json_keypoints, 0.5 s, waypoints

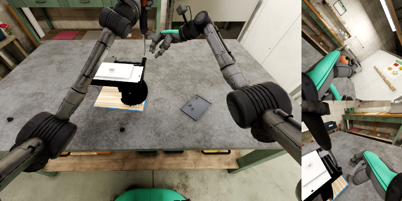R 679 -29 223, -25 61 -75, 92 39 2, 31, tips 15 24 124, 24 69 125, 6 70 126, -10 40 66, -21 39 59. L 681 -40 443, 45 -89 8, -88 -46 -9, 0, tips 36 -63 103, 20 -36 70, 5 -35 70, -9 -32 64, -22 -32 59. Base. Camera 138 -2 529, 64 -1 -77, -1 -100 0
{"right": {"points": [709.4, -102.8, 313.2, 655.9, -39.1, 223.0, 702.6, -19.1, 223.8], "thumb": [15.0, 23.8, 124.5], "index": [23.8, 69.4, 125.1], "middle": [6.2, 69.9, 125.5], "ring": [-9.6, 40.0, 65.6], "little": [-20.8, 39.1, 59.4]}, "left": {"points": [626.7, 66.2, 433.3, 672.0, -45.1, 442.2, 689.7, -35.9, 443.9], "thumb": [35.7, -63.5, 102.8], "index": [19.8, -36.2, 70.0], "middle": [5.1, -34.9, 69.7], "ring": [-9.1, -31.8, 63.6], "little": [-22.1, -31.9, 59.3]}, "base": [0.0, 0.0, 0.000]}

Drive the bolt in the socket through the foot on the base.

{"right": {"points": [708.2, -102.5, 313.5, 655.1, -39.1, 222.9, 701.6, -19.2, 223.7], "thumb": [15.2, 24.1, 124.4], "index": [23.8, 69.1, 125.1], "middle": [6.2, 69.8, 125.5], "ring": [-9.6, 39.9, 65.5], "little": [-21.5, 39.1, 58.8]}, "left": {"points": [626.0, 66.7, 421.7, 671.2, -44.6, 429.6, 688.9, -35.5, 431.4], "thumb": [34.3, -65.0, 102.2], "index": [21.8, -46.2, 56.0], "middle": [4.6, -42.9, 57.7], "ring": [-9.7, -44.7, 54.6], "little": [-22.2, -41.9, 48.5]}, "base": [-0.1, 0.0, 0.000]}
